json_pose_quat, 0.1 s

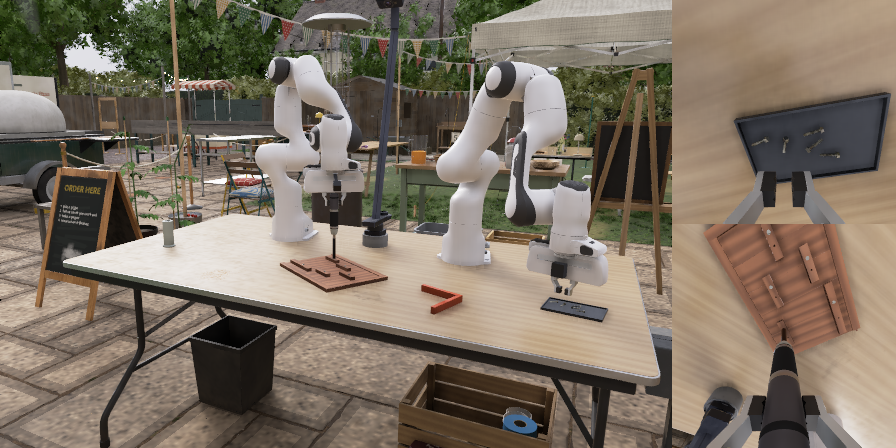R 304 -27 217, 1 1 -100, 54 -84 0, 30. L 384 699 51, 0 0 -100, 33 94 0, 13. Camera 1811 738 511, -87 -44 -21, -45 89 0
{"right": {"position": [0.304, -0.027, 0.217], "rotation": [0.001, -0.960, -0.281, -0.004], "gripper": 0.030}, "left": {"position": [0.384, 0.699, 0.051], "rotation": [0.001, 0.168, 0.986, 0.000], "gripper": 0.013}}

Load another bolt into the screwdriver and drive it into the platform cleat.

{"right": {"position": [0.304, -0.027, 0.216], "rotation": [0.001, -0.960, -0.281, -0.003], "gripper": 0.000}, "left": {"position": [0.385, 0.699, 0.051], "rotation": [0.001, 0.167, 0.986, 0.000], "gripper": 0.023}}
